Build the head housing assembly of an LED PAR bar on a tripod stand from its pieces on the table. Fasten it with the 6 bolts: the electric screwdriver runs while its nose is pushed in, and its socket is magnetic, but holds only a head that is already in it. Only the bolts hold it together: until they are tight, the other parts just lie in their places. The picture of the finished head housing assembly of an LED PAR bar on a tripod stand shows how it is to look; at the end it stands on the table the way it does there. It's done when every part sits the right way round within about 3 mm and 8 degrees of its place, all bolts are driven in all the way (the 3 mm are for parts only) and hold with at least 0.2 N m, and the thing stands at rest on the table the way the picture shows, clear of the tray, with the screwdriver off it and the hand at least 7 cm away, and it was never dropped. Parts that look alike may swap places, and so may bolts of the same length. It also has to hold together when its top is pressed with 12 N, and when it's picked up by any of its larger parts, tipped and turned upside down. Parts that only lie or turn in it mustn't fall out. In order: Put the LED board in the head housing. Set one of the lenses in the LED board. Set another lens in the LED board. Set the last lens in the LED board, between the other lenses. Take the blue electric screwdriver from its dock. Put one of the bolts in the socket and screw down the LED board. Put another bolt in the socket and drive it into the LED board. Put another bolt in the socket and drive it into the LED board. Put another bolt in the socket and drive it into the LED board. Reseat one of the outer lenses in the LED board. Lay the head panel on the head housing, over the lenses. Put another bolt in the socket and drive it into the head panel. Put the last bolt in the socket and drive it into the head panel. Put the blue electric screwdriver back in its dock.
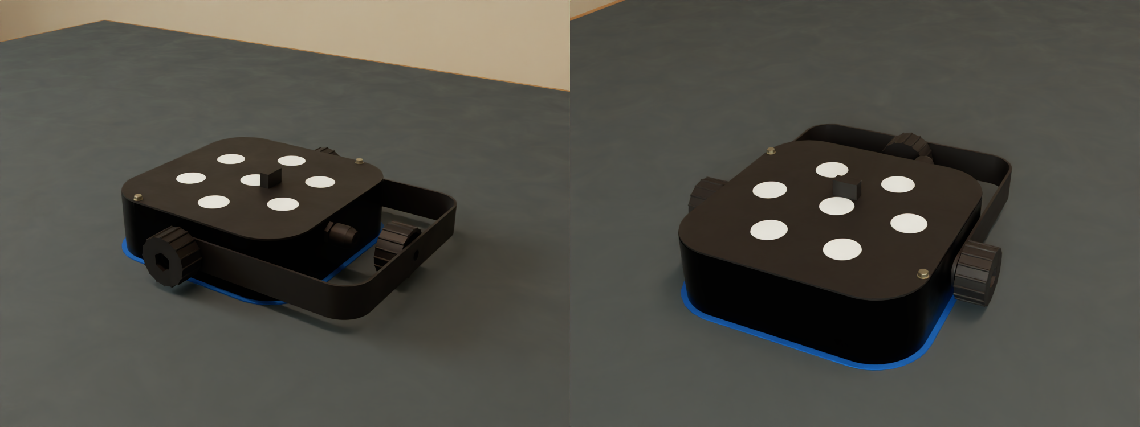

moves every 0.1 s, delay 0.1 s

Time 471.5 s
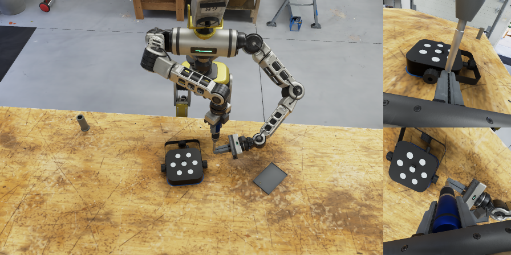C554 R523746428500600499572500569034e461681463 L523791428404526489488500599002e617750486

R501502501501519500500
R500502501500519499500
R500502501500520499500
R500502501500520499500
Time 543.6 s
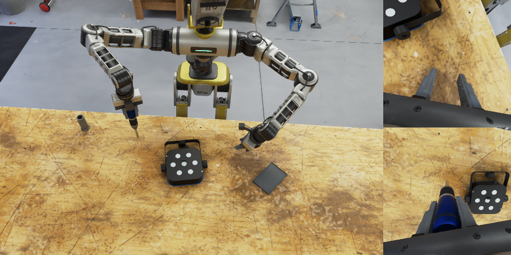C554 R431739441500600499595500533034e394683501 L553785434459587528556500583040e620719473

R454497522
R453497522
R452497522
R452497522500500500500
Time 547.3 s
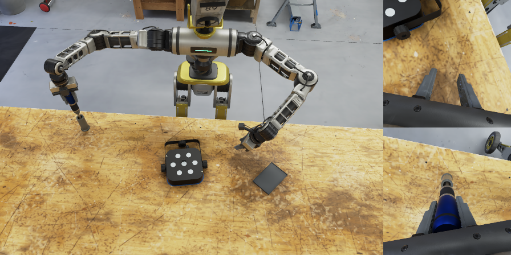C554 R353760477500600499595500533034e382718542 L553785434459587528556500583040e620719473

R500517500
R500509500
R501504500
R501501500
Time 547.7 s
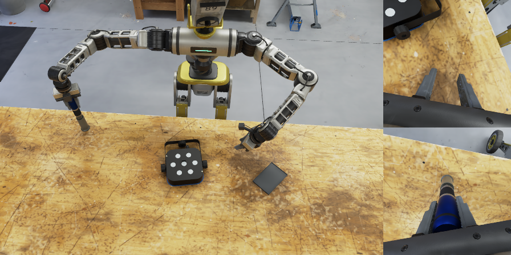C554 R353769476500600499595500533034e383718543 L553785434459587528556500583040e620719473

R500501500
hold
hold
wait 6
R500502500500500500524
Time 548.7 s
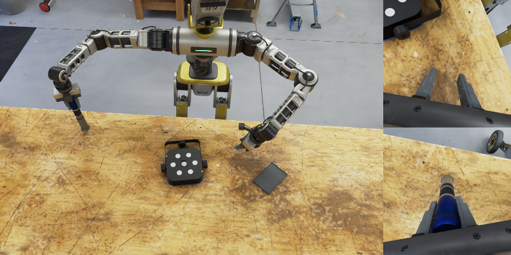C554 R353769476500600499595500533034e383718543 L553785434459587528556500583040e620719473

hold
hold
hold
R500499500
R500492500
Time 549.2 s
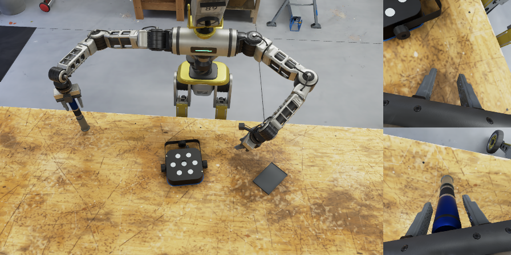C554 R353769476500600499595500533058e383718543 L553785434459587528556500583040e620719473

R500481500
R500468500
R500460500
R500460500
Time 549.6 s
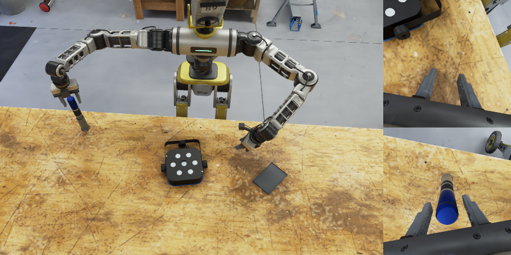C554 R353757477500600499595500533058e382717542 L553785434459587528556500583040e620719473

R500466500
R500476501
R500484501
R500492500
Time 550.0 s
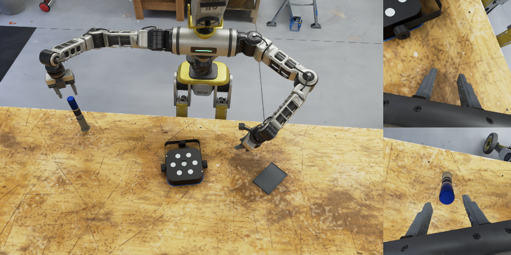C554 R353746477500600499595500533058e382715539 L553785434459587528556500583040e620719473

hold
hold
hold
hold
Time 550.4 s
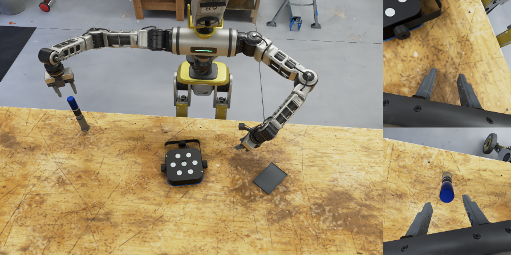C554 R353745477500600499595500533058e382714539 L553785434459587528556500583040e620719473

hold
hold
hold
hold
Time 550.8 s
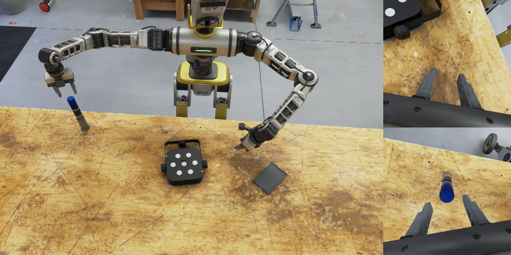C554 R353745477500600499595500533058e382714539 L553785434459587528556500583040e620719473

done
